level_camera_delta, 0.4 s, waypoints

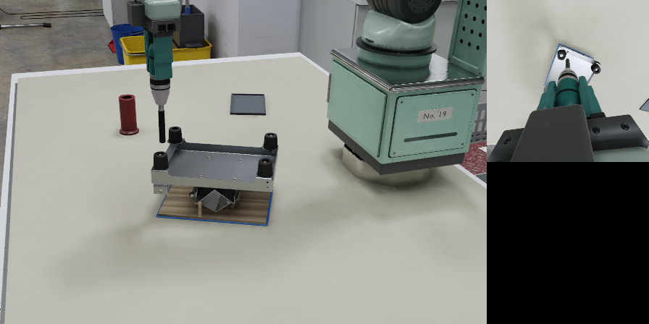R -139 313 977, -1 100 0, -44 0 90, 35. Camera 591, 1 45 89, 100 -2 0

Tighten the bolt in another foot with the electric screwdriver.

R498510482500497500466
